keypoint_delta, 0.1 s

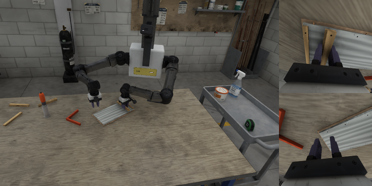R -295 873 1152, -1 100 -1, 88 1 47, 28. L -64 931 1229, 0 100 0, -73 -1 -68, 21. Base. Camera 969, 4 54 84, 100 -6 0

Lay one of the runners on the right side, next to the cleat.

R500500500 L499501500516500515485500486 B500500500
